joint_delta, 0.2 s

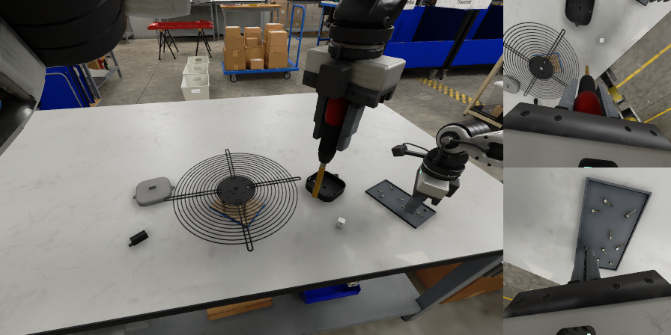R joints 82 60 -97 77 -90 75 -38, 487 -406 791, 0 1 -100, 81 -58 -1, 2. L joints 120 -15 -104 56 -54 90 16, 427 -128 1039, -1 0 -100, -77 -64 0, 35. Torso joints 344. Base. Head 0 40. Camera 125 0 1227, 77 0 -64, 0 -100 0

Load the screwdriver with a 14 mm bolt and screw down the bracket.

R507527536533569517455498 L501500500500500501500490 B500500500 E499500
